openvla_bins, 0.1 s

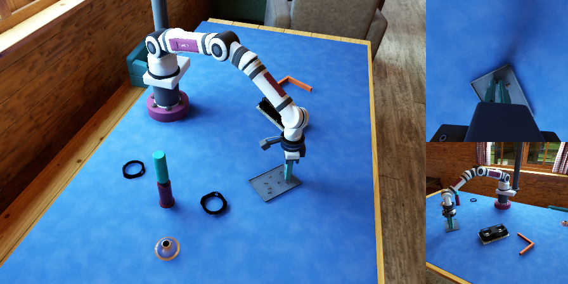R 243 106 1020, 8 71 70, -3 71 -71, 6. Camera 814, 0 -71 -71

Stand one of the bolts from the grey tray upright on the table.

128 124 125 130 131 128 2
